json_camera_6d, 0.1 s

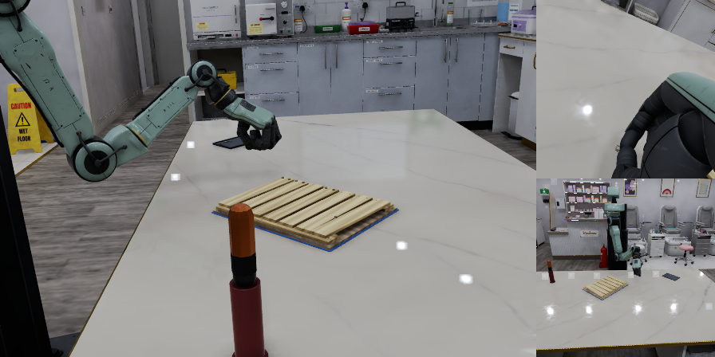R -16 -75 1454, 13 86 48, 96 0 -26, 0, tips 22 48 128, 25 63 131, 8 53 80, -13 50 71. Base. Camera 445, -5 -95 -32
{"arm": {"position": [-0.016, -0.075, 1.454], "rotation": [0.227, -0.502, 0.835, 0.965, -0.001, -0.263], "gripper": 0.000, "thumb": [0.022, 0.048, 0.128], "index": [0.025, 0.063, 0.131], "middle": [0.008, 0.053, 0.080], "ring": [-0.013, 0.050, 0.071]}, "base": [0.000, 0.000, 0.000]}

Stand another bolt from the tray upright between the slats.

{"arm": {"position": [0.003, -0.061, 1.409], "rotation": [0.289, -0.522, 0.802, 0.945, 0.020, -0.328], "gripper": 0.000, "thumb": [0.022, 0.049, 0.127], "index": [0.025, 0.061, 0.130], "middle": [0.008, 0.052, 0.081], "ring": [-0.013, 0.049, 0.072]}, "base": [0.000, 0.000, 0.000]}
